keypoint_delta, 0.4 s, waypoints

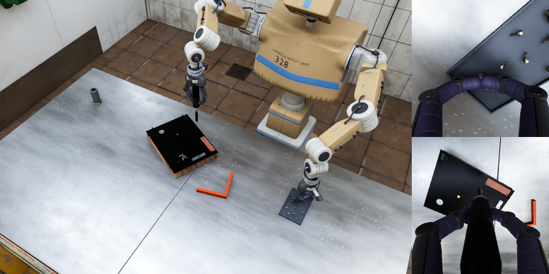R -44 999 1087, 0 100 -1, 84 -1 -54, 22, tips 0 -20 145, 0 19 146. L 404 1269 767, 0 100 0, -94 0 -35, 0, tips 0 8 129, 0 -6 130. Base. Camera 1270, 0 75 66, 100 0 0

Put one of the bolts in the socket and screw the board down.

R500499500513500492488500508t500529486i500459475 L500475500t500495497i500507496 B500500500
